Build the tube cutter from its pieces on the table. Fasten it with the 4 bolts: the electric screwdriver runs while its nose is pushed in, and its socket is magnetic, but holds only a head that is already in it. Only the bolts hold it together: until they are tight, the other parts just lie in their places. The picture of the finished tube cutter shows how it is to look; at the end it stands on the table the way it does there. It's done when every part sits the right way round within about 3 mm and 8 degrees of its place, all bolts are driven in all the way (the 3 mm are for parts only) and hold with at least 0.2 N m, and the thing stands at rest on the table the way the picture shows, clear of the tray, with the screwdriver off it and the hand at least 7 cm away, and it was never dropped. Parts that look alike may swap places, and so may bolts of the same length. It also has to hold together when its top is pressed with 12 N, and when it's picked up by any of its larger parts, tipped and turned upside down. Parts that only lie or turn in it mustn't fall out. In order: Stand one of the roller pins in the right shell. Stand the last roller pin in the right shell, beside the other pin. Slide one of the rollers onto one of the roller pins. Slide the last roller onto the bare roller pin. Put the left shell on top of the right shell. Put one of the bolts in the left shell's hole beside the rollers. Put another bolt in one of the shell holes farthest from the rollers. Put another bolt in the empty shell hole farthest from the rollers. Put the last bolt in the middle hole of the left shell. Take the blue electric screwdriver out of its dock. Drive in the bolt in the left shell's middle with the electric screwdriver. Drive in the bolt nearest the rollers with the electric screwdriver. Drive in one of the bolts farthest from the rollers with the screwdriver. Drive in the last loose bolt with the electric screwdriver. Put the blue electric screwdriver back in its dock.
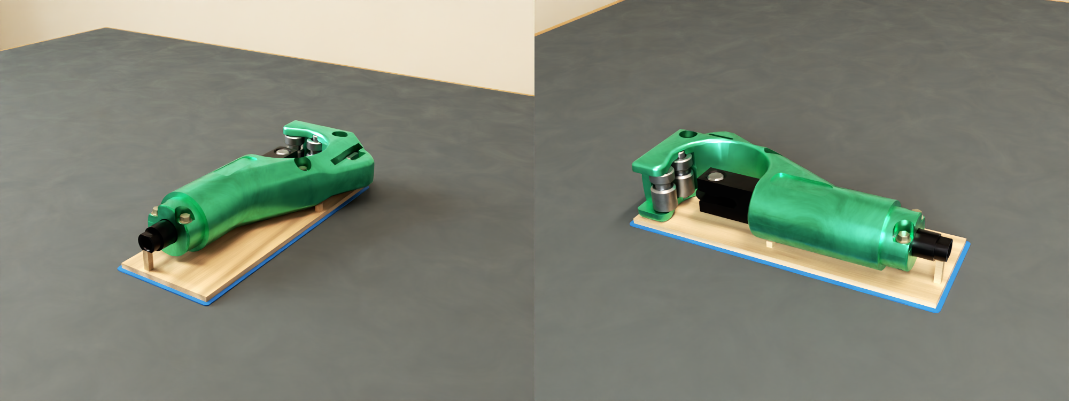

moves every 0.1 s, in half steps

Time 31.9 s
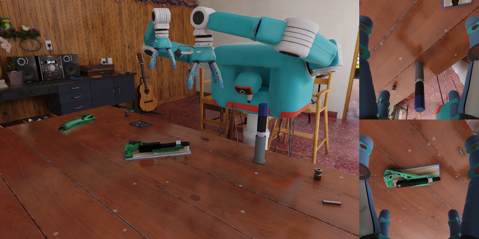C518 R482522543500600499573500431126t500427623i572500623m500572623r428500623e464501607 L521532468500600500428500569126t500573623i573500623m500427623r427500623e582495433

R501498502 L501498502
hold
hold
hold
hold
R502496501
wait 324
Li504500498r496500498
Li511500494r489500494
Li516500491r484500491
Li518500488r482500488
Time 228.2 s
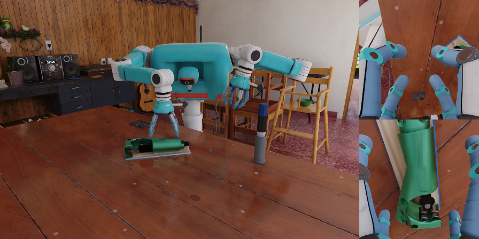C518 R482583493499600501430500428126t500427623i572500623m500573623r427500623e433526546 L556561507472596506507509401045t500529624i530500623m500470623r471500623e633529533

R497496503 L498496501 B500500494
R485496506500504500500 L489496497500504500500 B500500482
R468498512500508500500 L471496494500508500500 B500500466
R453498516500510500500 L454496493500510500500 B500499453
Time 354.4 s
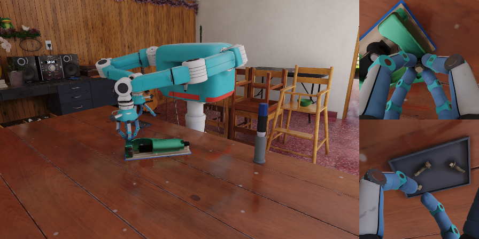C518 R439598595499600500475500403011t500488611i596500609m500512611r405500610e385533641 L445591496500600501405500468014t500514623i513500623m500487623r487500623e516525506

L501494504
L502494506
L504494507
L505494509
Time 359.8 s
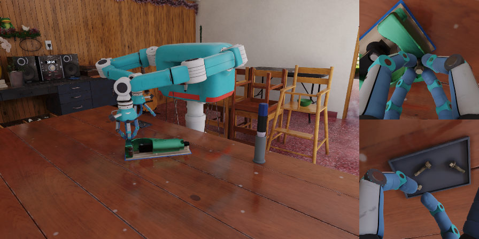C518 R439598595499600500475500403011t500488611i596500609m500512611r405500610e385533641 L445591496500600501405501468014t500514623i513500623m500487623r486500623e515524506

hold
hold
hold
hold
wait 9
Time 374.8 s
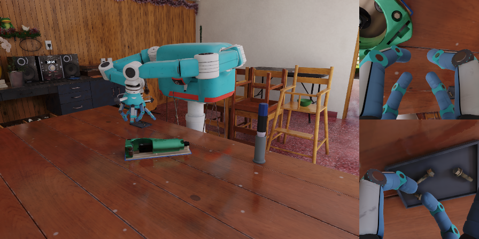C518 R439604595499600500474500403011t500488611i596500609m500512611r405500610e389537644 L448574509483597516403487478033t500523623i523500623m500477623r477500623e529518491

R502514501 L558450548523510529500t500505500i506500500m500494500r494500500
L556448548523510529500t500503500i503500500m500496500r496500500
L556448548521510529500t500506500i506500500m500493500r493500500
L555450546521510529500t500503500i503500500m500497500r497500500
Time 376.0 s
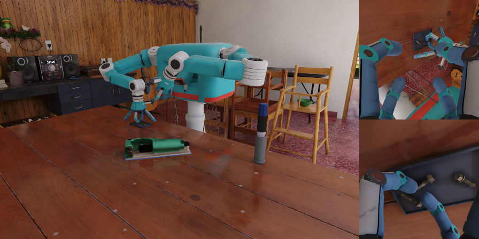C518 R440606595499600500474500403011t500488611i596500609m500512611r405500610e389539644 L472553531448571548415451481058t500535623i536500623m500464623r464500623e568524481

L501498502
hold
hold
hold
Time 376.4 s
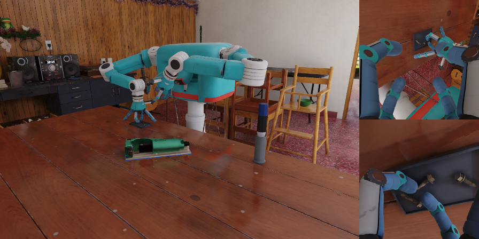C518 R440606595499600500474500403011t500488611i596500609m500512611r405500610e389539644 L472554531448571548415451481058t500535623i536500623m500464623r464500623e568524481

hold
hold
hold
hold
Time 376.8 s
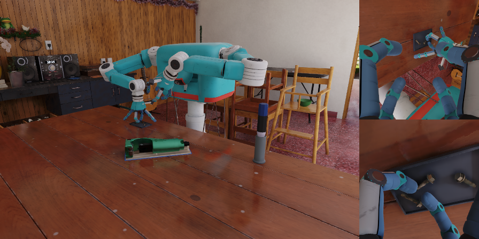C518 R440606595499600500474500403011t500488611i596500609m500512611r405500610e389539644 L472554531448571548415451481058t500535623i536500623m500464623r464500623e567524481

hold
hold
hold
hold
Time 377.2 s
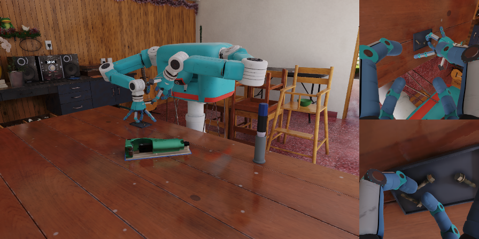C518 R440606595499600500474500403011t500488611i596500609m500512611r405500610e389539644 L472554531448571548415451481058t500535623i536500623m500464623r464500623e567524481

hold
hold
hold
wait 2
R500498500
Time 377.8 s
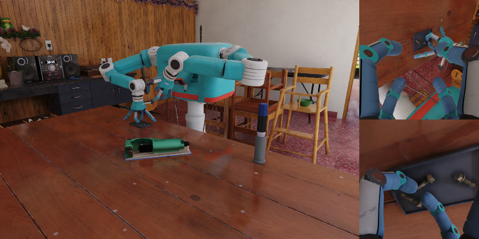C518 R440606595499600500474500403011t500488611i596500609m500512611r405500610e389539644 L472554531448571548415451481058t500535623i536500623m500464623r464500623e567524481

R500502500500498500500
R501506502
R501506502499500498500
R501506502
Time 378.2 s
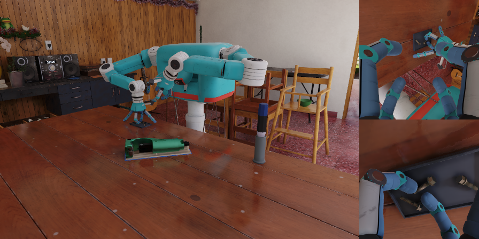C518 R439608595500600500475500403011t500488611i596500609m500512611r405500610e389539645 L472554531448571548415451481058t500535623i536500623m500464623r464500623e567524481

R499504502
R501502502
R501502502
R501502502
R501496502
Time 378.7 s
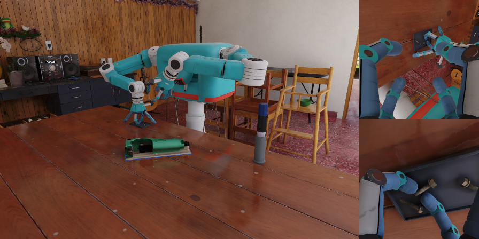C518 R439609595500600500475500403011t500488611i596500609m500512611r405500610e389540645 L472554531448571548415451481058t500535623i536500623m500464623r464500623e567524481

Rt500499501
hold
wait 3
Rt500503500m500497500
R502498499t500505500m500495500
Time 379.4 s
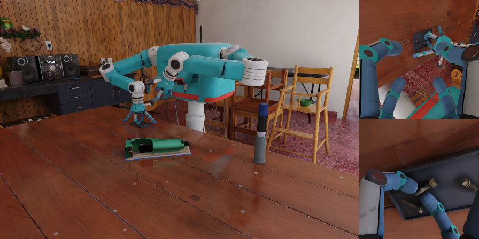C518 R439609595500600500475500403009t500489611i596500609m500511611r405500610e389540645 L472554531448571548415451481058t500535623i536500623m500464623r464500623e567524481

Rt500505500
Rt500505500m500495500
Rt500505500m500495500
Rt500500499m500499499r499500499
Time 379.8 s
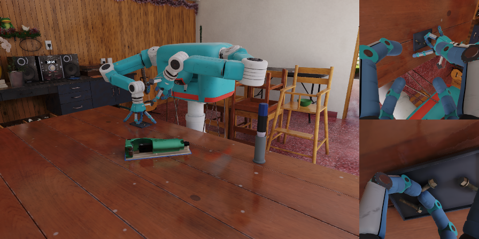C518 R439609595500600500475500403000t500494611i596500609m500507611r405500610e389540645 L472554531448571548415451481058t500535623i536500623m500464623r464500623e567524481

R501500502t500502497i498500502m500496496r501500500
Ri495500504m500495495r502500502
Rt500503498m500495497r503500502
Ri495500504r502500502
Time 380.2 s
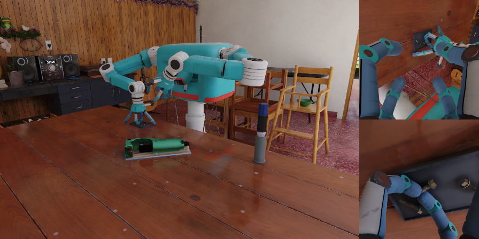C518 R439609595500600500475500403000t500494610i591500612m500507610r409500613e389540645 L472554531448571548415451481058t500535623i536500623m500464623r464500623e567524481

R500496500t500504498i495500504m500494497r503500502
R500494500i495500504r505500504
R500490500i494500504
R502484501t500504497i496500503m500493495r505500503
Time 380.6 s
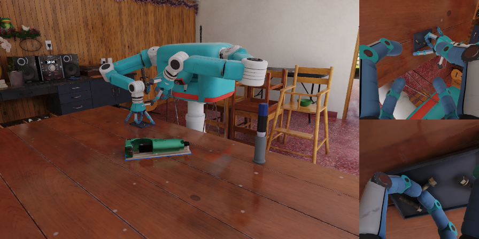C518 R439608595500600500475500403000t500494611i586500617m500507611r412500616e389540645 L472554531448571548415451481058t500535623i536500623m500464623r464500623e567524481

R501480502t500505497i496500502m500492494r502500501
R501478502i497500502r502500501
R500480500r505500503
R500486500i497500502
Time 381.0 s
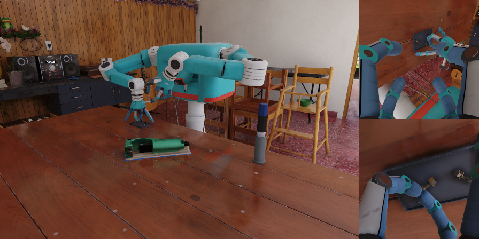C518 R439605595500600500475500403000t500494611i583500619m500507611r417500618e389537645 L472554531448571548415451481058t500535623i536500623m500464623r464500623e567524481

R502490499i498500501r505500503
hold
Rr502500501
Ri499500501
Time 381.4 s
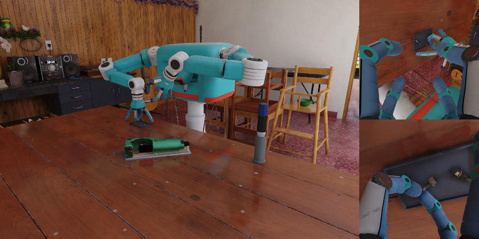C518 R439604595500600500475500403000t500494611i581500620m500507611r421500621e388537645 L472554531448571548415451481058t500535623i536500623m500464623r464500623e567524481

Ri498500501
Ri499500500r501500500
Ri502500499
Ri499500500r502500501
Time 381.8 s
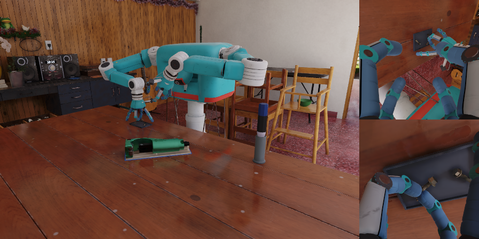C518 R439604595500600500475500403000t500494611i581500620m500507611r422500621e388537645 L472554531448571548415451481058t500535623i536500623m500464623r464500623e567524481

Ri499500500r503500501
Ri500500499
Ri498500501
R501490502i496500502
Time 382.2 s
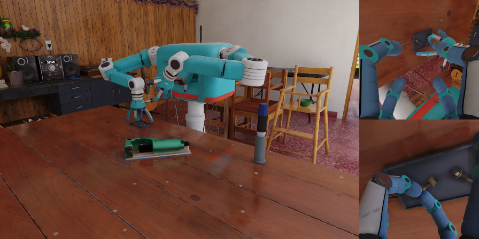C518 R439604595500600500475500403000t500494611i579500620m500507611r425500622e388537645 L472554531448571548415451481058t500535623i536500623m500464623r464500623e567524481

R501474502
R501456496498502499500
R505440482494506495500
R510438464493510492500
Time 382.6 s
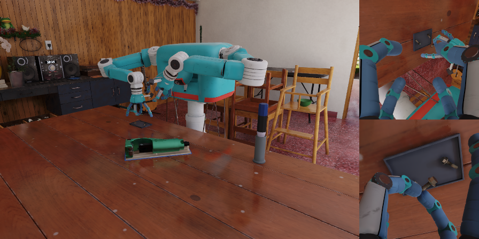C518 R440594592503600497472498404000t500494611i576500622m500507611r425500622e387532644 L472553531448571548415451481058t500535623i536500623m500464623r464500623e567524481

R515452444487516485500
R520466427484522480500
R522470419485524477500
R521470417484524475500
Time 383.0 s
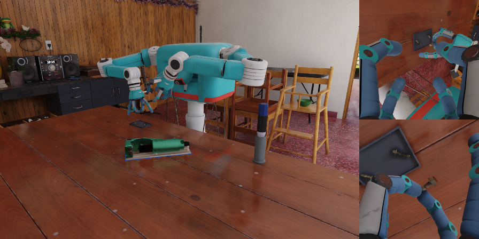C518 R444587575516598485456494410000t500494611i575500622m500507611r425500622e388532639 L472554531448571548415451481058t500535623i536500623m500464623r464500623e568524481

R518468418484524475500
R518468420486524473500
R521470423486522473500
R523476429486520473500
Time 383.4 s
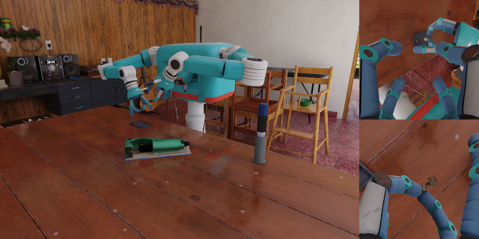C518 R449581558532590471440496420000t500494611i575500622m500507611r425500622e390535633 L472554531448571548415451481058t500535623i536500623m500464623r464500623e568524481

R519484438485516471500
R517494451483512470500 L502502501
R515504466479508473500 L504512499
R515508479481504477500 L500524500501498502500
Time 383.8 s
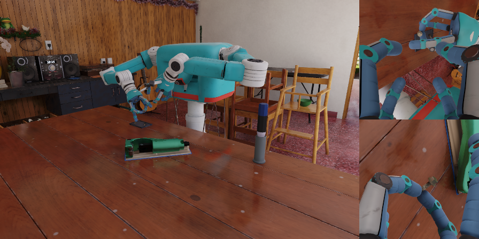C518 R453580547548577457433500426000t500494611i575500622m500507611r425500622e393543633 L472556531448571548415450481058t500535623i536500623m500464623r464500623e568525481

R511506488485502484500 L486534510
R507504496489500491500 L474542524
R502500499494500495500 L464548534
L461550537
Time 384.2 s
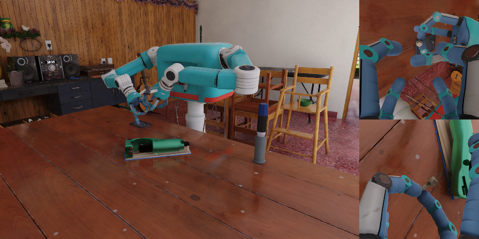C518 R454581546552571452433500426000t500494611i575500622m500507611r425500622e394548636 L466566536447570548416450480058t500535623i536500623m500464623r464500623e562531482

L464546534
L471540529
L480528523
L487516514
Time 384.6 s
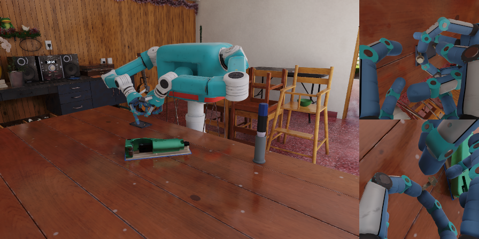C518 R454581546552571452433500426000t500494611i575500622m500507611r425500622e394548636 L460575542447570548416450480058t500535623i536500623m500464623r464500623e554537485

L495506506
hold
hold
hold
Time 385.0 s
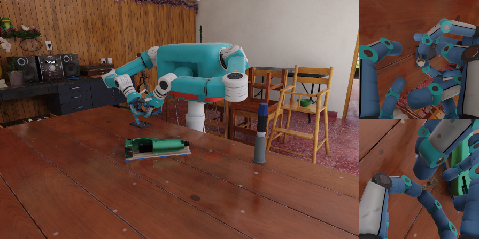C518 R454581546552571452433500426000t500494611i575500622m500507611r425500622e394548636 L460575542447570548416450480058t500535623i536500623m500464623r464500623e553538485

hold
hold
hold
L501496502
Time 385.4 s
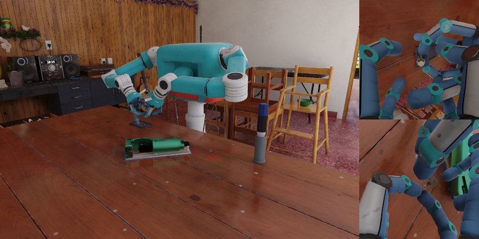C518 R454581546552571452433500426000t500494611i575500622m500507611r425500622e394548636 L460575542447570548416450480058t500535623i536500623m500464623r464500623e553538485

hold
hold
hold
hold
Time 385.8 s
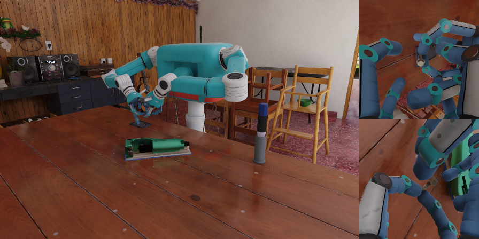C518 R454581546552571452433500426000t500494611i575500622m500507611r425500622e394548636 L459575542447570548416450480058t500535623i536500623m500464623r464500623e553538485

hold
L497500505
Rm500491493 L491504511
L487508512
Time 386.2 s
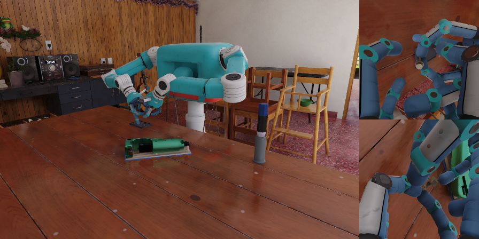C518 R454581546552571452433500426000t500494611i575500622m500507611r425500622e394548636 L458577543447570548416450480058t500535623i536500623m500464623r464500623e552539486

L488508510
L494504508
hold
hold
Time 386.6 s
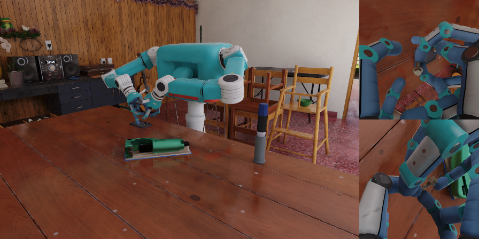C518 R454581546552571452433500426000t500494611i575500622m500507611r425500622e394548636 L457578544447570548416450480058t500535623i536500623m500464623r464500623e550540487

Lt500495500i495500500m500505500r505500500
hold
Lt500495500i495500500m500505500r505500500
Lt500495500i495500500m500505500r505500500
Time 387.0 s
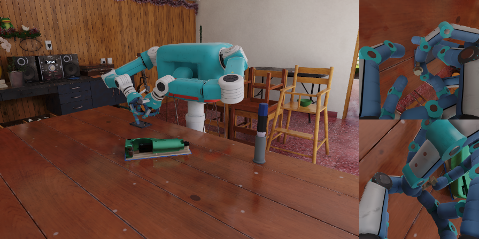C518 R454581546552571452433500426000t500494611i575500622m500507611r425500622e394548636 L457578544447570548416450480047t500530623i531500623m500469623r469500623e550540487

Lt500495500i495500500m500505500r505500500
Lt500495500i495500500m500505500r505500500
Lt500495500i495500500m500505500r506500500
Lt500495500i495500500m500505500r505500500
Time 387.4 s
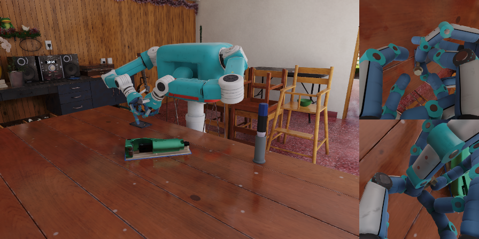C518 R454581546552571452433500426000t500494611i575500622m500507611r425500622e394548636 L457578544447570548416450480035t500523623i525500623m500475623r475500623e550540487

Lt500495500i495500500m500505500r506500500
Lt500495500i495500500m500505500r506500500
Lt500495500i495500500m500505500r506500500
Lt500495500i495500500m500505500r506500500
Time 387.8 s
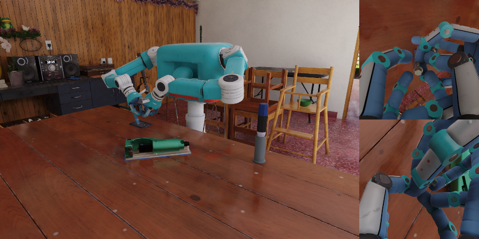C518 R454581546552571452433500426000t500494611i575500622m500507611r425500622e394548636 L457578544447570548416450480023t500517623i519500623m500480623r482500624e550540487

Lt500495500i495500500m500505500r506500500
Lt500495500i495500500m500505500r506500500
Lt500495500i495500500m500505500r506500500
Lt500495500i495500500m500505500r507500499
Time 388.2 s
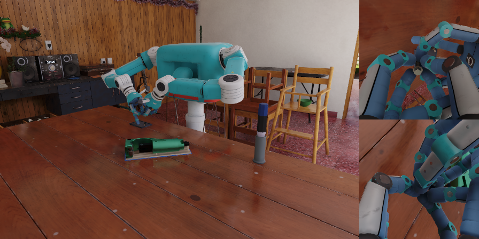C518 R454582546552571452433500426000t500494611i575500622m500507611r425500622e394548636 L457578544447570548416450480012t500511623i514500623m500486623r487500624e550540487

Lt500495500i495500500m500506500r507500499
Lt500494500i494500500m500506500r507500499
Lt500494500i494500500m500506500r506500500
Lt500500499i494500499m500506499r506500499
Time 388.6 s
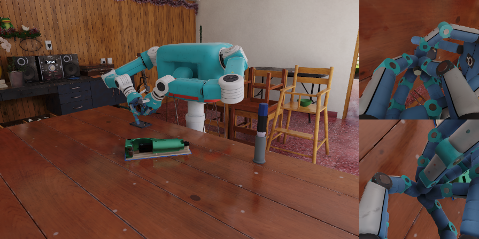C518 R454582546552571452433500426000t500494611i575500622m500507611r425500622e394548636 L457578544447570548416450480004t500507625i510500624m500490625r492500625e550540487

Lt500495497i495500497m500506497r506500497
L501498502i494500496m500507496r506500496
Lm500506496
hold
Lr504500498
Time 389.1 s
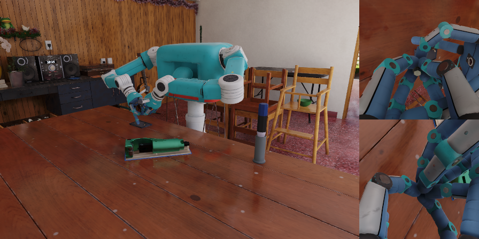C518 R454582546552571452433500426000t500494611i575500622m500507611r425500622e394548636 L457578544447570548416450480002t500506624i509500623m500491624r494500623e550540487

hold
hold
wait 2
Rt500503498m500494496
Rt500501500m500498499
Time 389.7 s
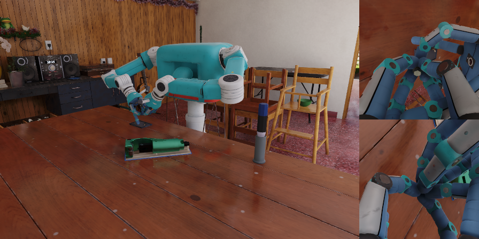C518 R454582546552571452433500426000t500494611i575500622m500507611r425500622e394548636 L457578544447570548416450480002t500506624i509500623m500491624r494500624e550540487

Rt500499500m500501500 Li494500497
Rt500497500m500503500
Rt500496500m500504500
Rt500494500i503500499m500506500r497500499
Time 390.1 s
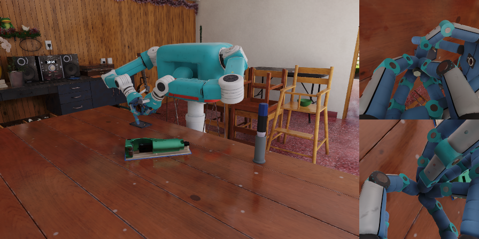C518 R454581546552571452433500426005t500491611i576500622m500509611r425500622e394548636 L457578544447570548416450480001t500506624i509500623m500491623r494500623e550540487

Ri511500494m500506500r489500494 Lm500507496
Ri512500493r488500494 Lt500497498
R501498502t500497500i511500493m500503500r489500493 Lr503500498
R497500505i510500493r489500492
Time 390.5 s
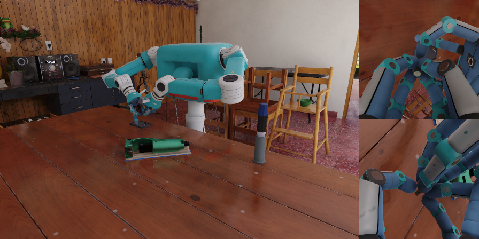C518 R454582546552571452433500426015t500486611i587500616m500514611r412500615e394548636 L457578544447570548416450480001t500506623i509500623m500492623r494500623e550540487

R492498509i506500495r491500493
R486492517i506500495
R478486523i505500496 Li494500497
R469476530i505500496
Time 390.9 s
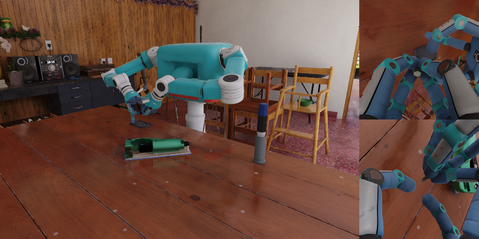C518 R450580550552571452433500426016t500485611i595500610m500515611r405500609e393547640 L457578544447570548416450480001t500506623i508500623m500492623r494500623e550540487

R468468532r499500499 L504494499
R474466526 L512486492i493500496
R478468525 L525480478497500497500
R476470532507502502500 L540482457488500489500
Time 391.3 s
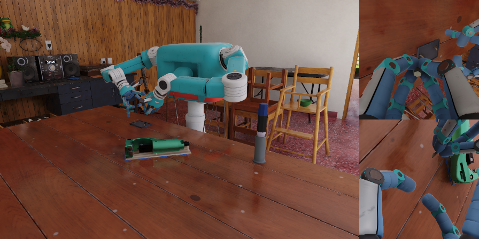C518 R443574556552571453433500426016t500485611i596500609m500515611r404500609e390542648 L460576541449572547415452481001t500506623i508500623m500492623r493500623e552538486

R473478543512506507500 L551490441482500482500
R479496548517512509500 L558500435481502478500i494500497
R487514548524516512500t500501500m500499500 L561506432479502477500
R492526544527516513500t500503499i499500501m500496498r502500502 L561508432478500475500
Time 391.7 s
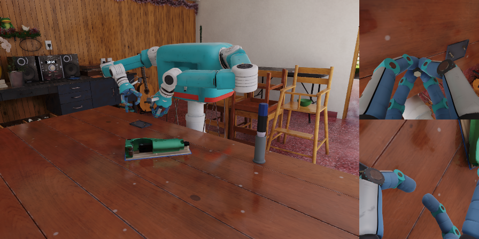C518 R439575566542582460426506433015t500486611i596500609m500515611r404500609e388536654 L474577525462586534408464488001t500506623i508500623m500492623r493500623e561529482

R494530543525516515500t500501500m500499500r500500501 L560508434478500475500e527456492
R495532545525518515500i500500499 L557508433478500473500
R495530545525520515500r499500499 L556506429476500474500
R494530543524520518500i502500498 L556508429476500476500
